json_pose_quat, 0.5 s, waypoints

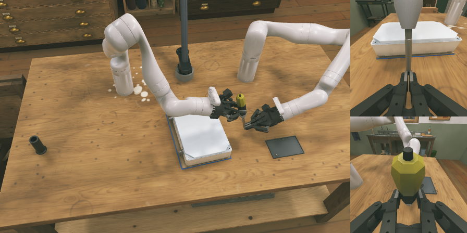R 425 157 195, -8 94 -33, 100 9 1, 32. L 422 229 57, 1 -89 -45, -100 -1 0, 2. Camera 1148 -214 1131, -61 8 -79, 14 99 0
{"right": {"position": [0.425, 0.157, 0.195], "rotation": [0.421, -0.549, -0.605, -0.394], "gripper": 0.032}, "left": {"position": [0.422, 0.229, 0.057], "rotation": [0.369, 0.605, -0.599, 0.373], "gripper": 0.002}}

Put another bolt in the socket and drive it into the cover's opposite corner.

{"right": {"position": [0.424, 0.155, 0.196], "rotation": [0.422, -0.548, -0.604, -0.396], "gripper": 0.000}, "left": {"position": [0.421, 0.226, 0.060], "rotation": [0.372, 0.602, -0.599, 0.374], "gripper": 0.000}}
